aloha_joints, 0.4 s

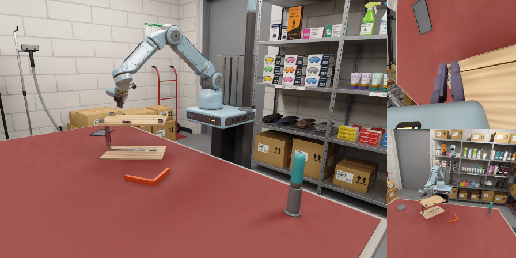R joints -4 48 -11 87 -50 68 -35, 609 -137 225, -18 -55 -82, -56 74 -38, 7. Torso joints 589. Base. Camera 1221 1089 450, -66 -71 -26, -73 68 1
[-0.064, 0.844, -0.189, 1.519, -0.870, 1.190, -0.609, 0.09, 0.589, 0.000, 0.000, 0.000]

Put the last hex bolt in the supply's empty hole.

[-0.248, 0.852, -0.210, 1.521, -1.083, 1.263, -0.848, 0.11, 0.589, 0.000, 0.000, 0.000]
